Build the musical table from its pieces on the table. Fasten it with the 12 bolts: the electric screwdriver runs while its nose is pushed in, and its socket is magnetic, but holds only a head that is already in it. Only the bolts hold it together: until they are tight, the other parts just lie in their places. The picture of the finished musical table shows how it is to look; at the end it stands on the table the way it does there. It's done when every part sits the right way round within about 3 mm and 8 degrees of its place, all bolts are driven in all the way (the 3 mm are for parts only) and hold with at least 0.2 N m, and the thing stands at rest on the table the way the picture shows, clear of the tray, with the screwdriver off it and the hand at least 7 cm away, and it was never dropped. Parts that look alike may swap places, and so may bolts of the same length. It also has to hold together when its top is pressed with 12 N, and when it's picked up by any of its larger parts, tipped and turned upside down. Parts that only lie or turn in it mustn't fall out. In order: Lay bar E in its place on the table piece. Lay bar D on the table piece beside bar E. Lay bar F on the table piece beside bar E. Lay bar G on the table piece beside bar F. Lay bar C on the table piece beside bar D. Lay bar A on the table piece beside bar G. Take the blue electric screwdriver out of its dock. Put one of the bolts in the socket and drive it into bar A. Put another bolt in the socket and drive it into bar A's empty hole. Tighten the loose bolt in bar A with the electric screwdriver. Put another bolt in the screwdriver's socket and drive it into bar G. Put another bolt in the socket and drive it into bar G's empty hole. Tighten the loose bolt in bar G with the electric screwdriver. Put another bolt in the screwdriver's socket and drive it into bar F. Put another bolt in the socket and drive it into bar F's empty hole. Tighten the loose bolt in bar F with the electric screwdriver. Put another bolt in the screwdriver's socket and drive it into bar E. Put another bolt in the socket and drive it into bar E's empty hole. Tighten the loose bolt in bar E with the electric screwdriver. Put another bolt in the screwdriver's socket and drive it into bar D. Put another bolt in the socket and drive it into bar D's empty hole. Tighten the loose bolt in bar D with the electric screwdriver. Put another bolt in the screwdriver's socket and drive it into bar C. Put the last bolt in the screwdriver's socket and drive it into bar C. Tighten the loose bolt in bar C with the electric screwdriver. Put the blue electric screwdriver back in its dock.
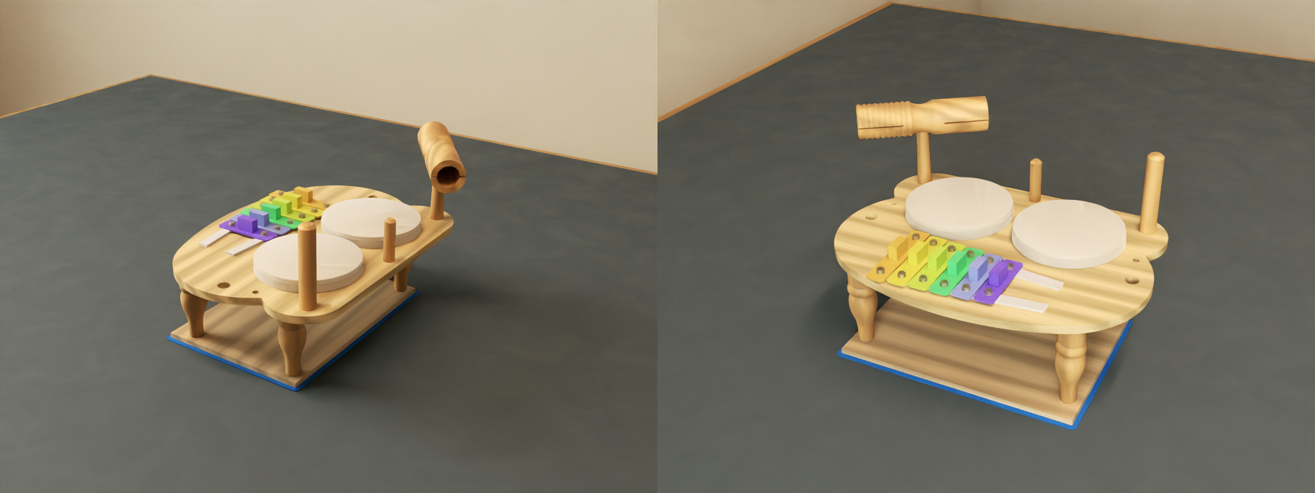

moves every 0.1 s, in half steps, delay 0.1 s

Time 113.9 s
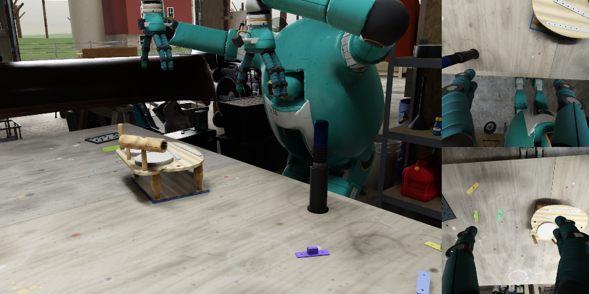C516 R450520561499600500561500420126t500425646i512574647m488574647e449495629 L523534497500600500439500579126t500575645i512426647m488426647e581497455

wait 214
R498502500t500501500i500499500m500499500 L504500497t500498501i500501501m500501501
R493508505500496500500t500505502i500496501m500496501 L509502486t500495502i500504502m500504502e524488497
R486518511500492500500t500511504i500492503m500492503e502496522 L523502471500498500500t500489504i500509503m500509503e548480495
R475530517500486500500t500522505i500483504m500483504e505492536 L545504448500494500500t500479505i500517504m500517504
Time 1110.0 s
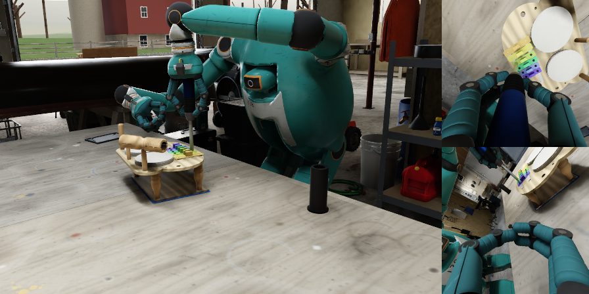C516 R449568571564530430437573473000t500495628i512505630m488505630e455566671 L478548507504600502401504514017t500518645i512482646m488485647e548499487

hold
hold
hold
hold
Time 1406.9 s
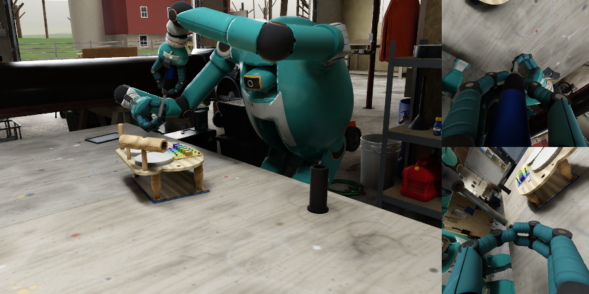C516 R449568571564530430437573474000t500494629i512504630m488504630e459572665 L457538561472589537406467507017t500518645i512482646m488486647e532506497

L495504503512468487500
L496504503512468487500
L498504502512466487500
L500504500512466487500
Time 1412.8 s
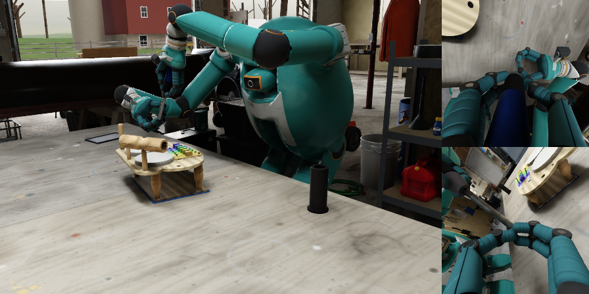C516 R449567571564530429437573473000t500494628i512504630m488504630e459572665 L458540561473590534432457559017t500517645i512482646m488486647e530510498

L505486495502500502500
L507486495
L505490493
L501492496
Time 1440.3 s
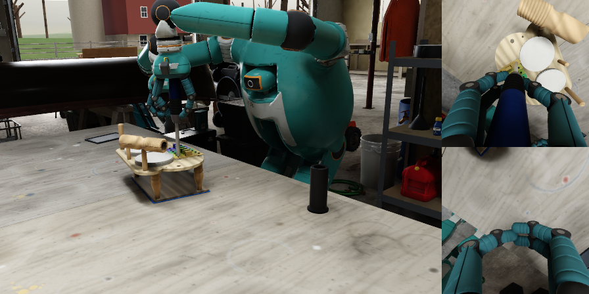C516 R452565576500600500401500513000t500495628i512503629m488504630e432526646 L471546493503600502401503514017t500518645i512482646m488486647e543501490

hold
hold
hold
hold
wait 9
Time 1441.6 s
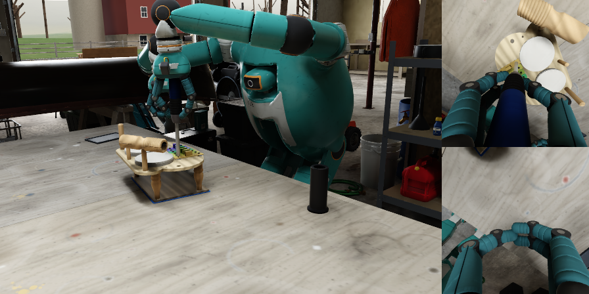C516 R452565576500600500401500513000t500495628i512503629m488504630e432526646 L471547493503600502401503514017t500517645i512482646m488486647e542502490

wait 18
L500502500
L500504500
L500508500
L500512500
L500512500
L500510500
L500510500
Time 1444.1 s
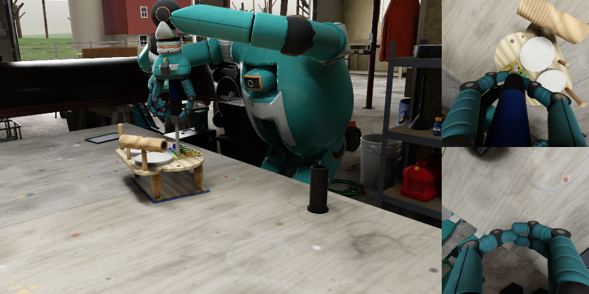C516 R452565576500600500401500513000t500495628i512503629m488504630e432526646 L471547493503600502401503514017t500517644i512482646m488486647e542502490

hold
L500510500
hold
hold
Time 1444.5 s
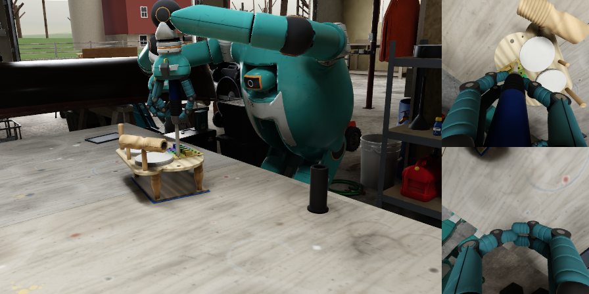C516 R452565576500600500401500513000t500495628i512503629m488504630e432526646 L471547493503600502401503514017t500517644i512482646m488486647e542503490

hold
hold
hold
hold
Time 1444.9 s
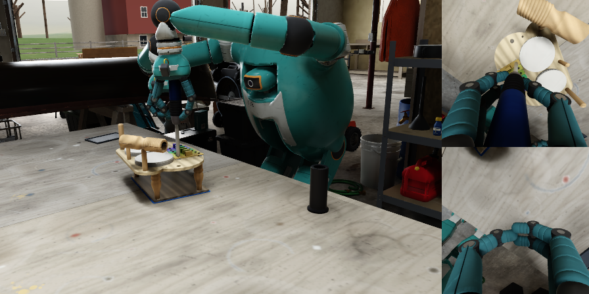C516 R452565576500600500401500513000t500495628i512503629m488504630e432526646 L471547493503600502401503514017t500517644i512482646m488486647e542503490

hold
hold
hold
hold
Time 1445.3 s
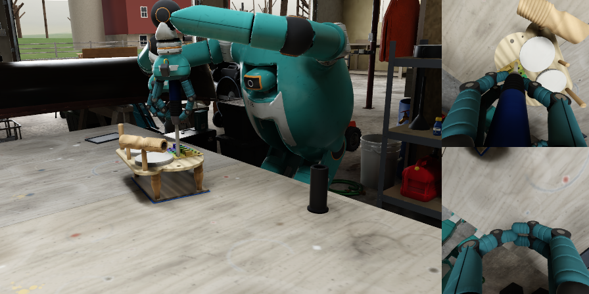C516 R452565576500600500401500513000t500495628i512503629m488504630e432526646 L471548493503600502401503514017t500517644i512482646m488486647e542503490

L500510500
L498510500
L498510500
L498510498
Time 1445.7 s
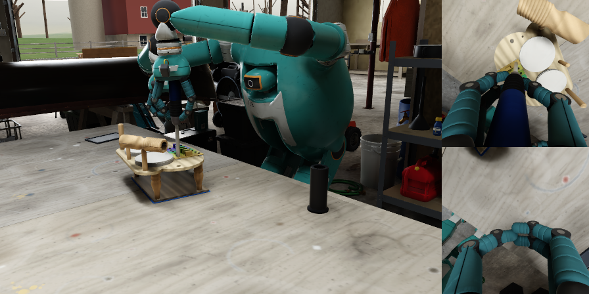C516 R452565576500600499401500513000t500495628i512503629m488504630e432526646 L471548493503600502401503514017t500517644i512482646m488486647e542503490

L500510498
hold
hold
hold
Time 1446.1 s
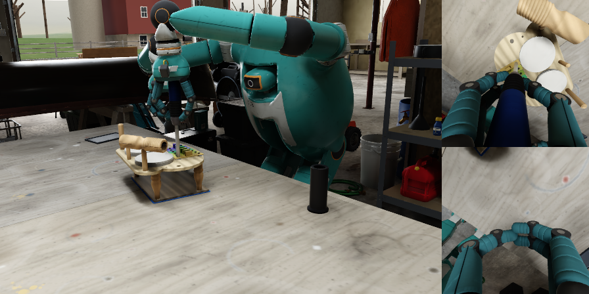C516 R452565576500600500401500513000t500495628i512503629m488504630e432526646 L471548493504600502401503514017t500517644i512482646m488486647e542503490

hold
hold
L502508500
hold
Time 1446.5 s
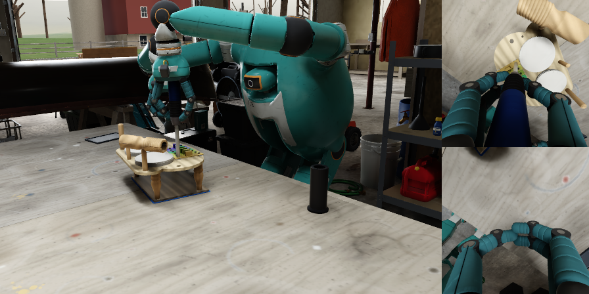C516 R452565576500600500401500513000t500495628i512503629m488504630e432526646 L471548493503600502401503514017t500518645i512482646m488486647e542503490

hold
hold
L500510500
hold
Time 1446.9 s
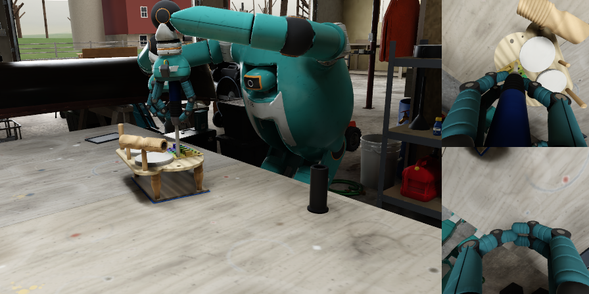C516 R452565576500600500401500513000t500495628i512503629m488504630e432526646 L471548493503600502401503514017t500518644i512482646m488486647e542503490

hold
L500508500
L500504500
L502500500
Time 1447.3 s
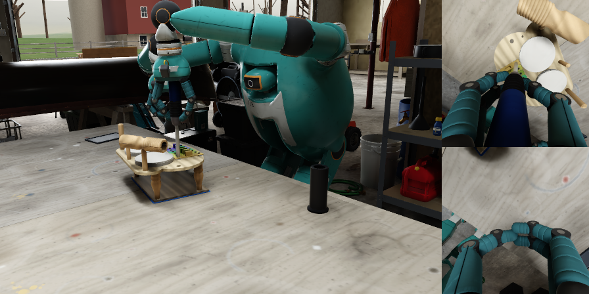C516 R452565576500600500401500513000t500495628i512503629m488504630e432526646 L471548493503600502401503514017t500518644i512482646m488486647e542503490

L502498500
L502498500
hold
L500498500
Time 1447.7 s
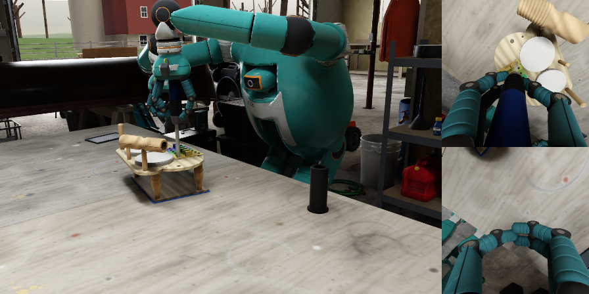C516 R452565576500600500401500513000t500495628i512503629m488504630e432526646 L471547493503600502401503514017t500518645i512482646m488486647e543503490

hold
hold
hold
hold
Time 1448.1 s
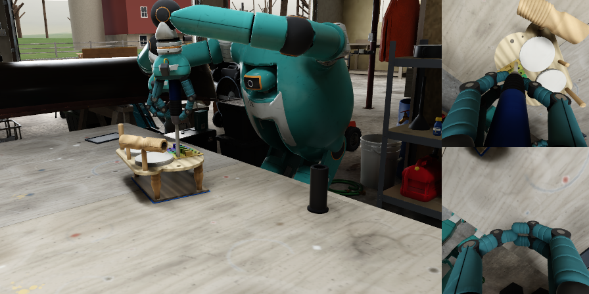C516 R452565576500600500401500513000t500495628i512503629m488504630e432526646 L471547493503600502401503514017t500518645i512482646m488486647e542503490

hold
hold
hold
hold
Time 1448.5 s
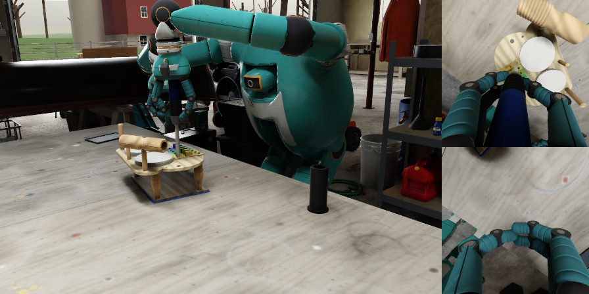C516 R452565576500600500401500513000t500495628i512503629m488504630e432526646 L471547493503600502401503514017t500518645i512482646m488486647e542503490

hold
hold
hold
hold
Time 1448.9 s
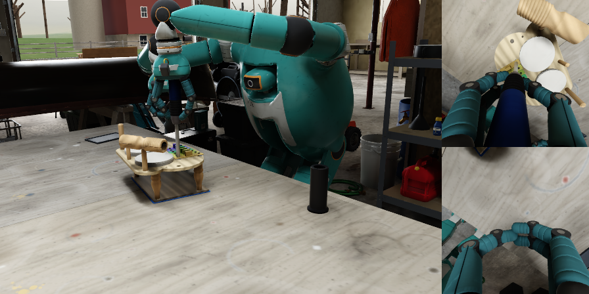C516 R452565576500600500401500513000t500495628i512503629m488504630e432526646 L471547493503600502401503514017t500518645i512482646m488486647e542502490

hold
hold
hold
hold
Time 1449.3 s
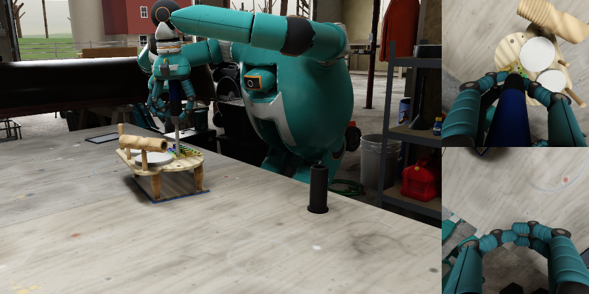C516 R452565576500600500401500513000t500495628i512503629m488504630e432526646 L471547493503600502401503514017t500518645i512482646m488486647e542502490

hold
hold
hold
hold
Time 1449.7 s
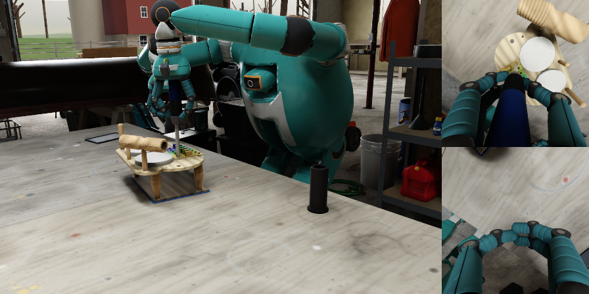C516 R452565576500600500401500513000t500495628i512503629m488504630e432526646 L471547493503600502401503514017t500518645i512482646m488486647e542502490

hold
hold
hold
hold
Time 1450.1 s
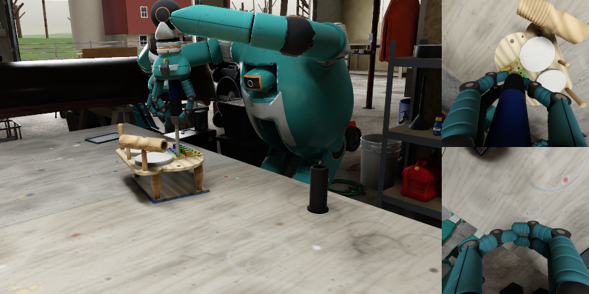C516 R452565576500600500401500513000t500495628i512503629m488504630e432526646 L471547493503600502401503514017t500518645i512482646m488486647e542502490

hold
hold
hold
hold
